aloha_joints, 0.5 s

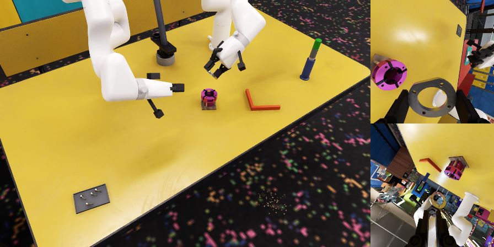R joints 12 -2 -28 142 68 81 8, 438 -217 972, 9 94 -34, -86 -10 -50, 11. L joints 29 -3 2 139 79 44 -30, 406 -16 950, -2 -79 -61, 1 -61 79, 71. Camera 1148 -682 1674, -56 40 -73, 57 82 1
[0.509, -0.052, 0.035, 2.423, 1.378, 0.774, -0.518, 0.80, 0.209, -0.040, -0.497, 2.476, 1.187, 1.411, 0.135, 0.12]

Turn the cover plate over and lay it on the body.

[0.613, 0.122, 0.139, 2.235, 0.237, 0.655, 0.064, 0.69, 0.104, 0.045, -0.579, 2.344, 0.998, 1.334, -0.295, 0.12]
